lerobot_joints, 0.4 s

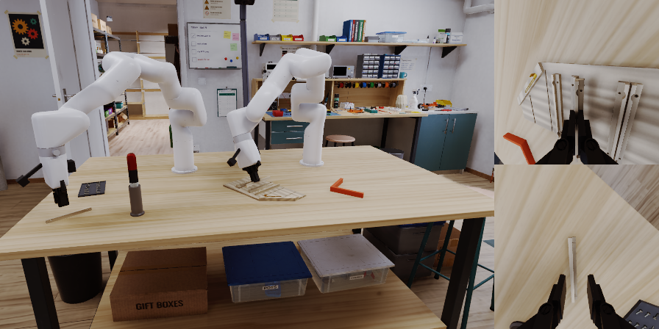R joints -19 37 -27 95 20 52 1, 506 -724 831, 0 0 -100, -82 -57 0, 30. L joints 28 23 33 122 -50 52 40, 367 -40 818, 35 24 -91, -75 -51 -42, 3. Camera 1562 -283 1245, -94 17 -30, 17 98 0
{"right_j1.pos": -19.3, "right_j2.pos": 37.4, "right_j3.pos": -26.8, "right_j4.pos": 95.5, "right_j5.pos": 20.3, "right_j6.pos": 52.0, "right_j7.pos": 1.0, "right_grip.pos": 34, "left_j1.pos": 28.2, "left_j2.pos": 23.5, "left_j3.pos": 32.7, "left_j4.pos": 121.9, "left_j5.pos": -50.0, "left_j6.pos": 52.3, "left_j7.pos": 39.7, "left_grip.pos": 3}

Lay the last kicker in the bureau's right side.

{"right_j1.pos": -19.5, "right_j2.pos": 38.1, "right_j3.pos": -26.7, "right_j4.pos": 94.7, "right_j5.pos": 20.5, "right_j6.pos": 52.2, "right_j7.pos": 1.0, "right_grip.pos": 20, "left_j1.pos": 28.3, "left_j2.pos": 23.5, "left_j3.pos": 32.6, "left_j4.pos": 122.0, "left_j5.pos": -50.0, "left_j6.pos": 52.1, "left_j7.pos": 39.8, "left_grip.pos": 0}
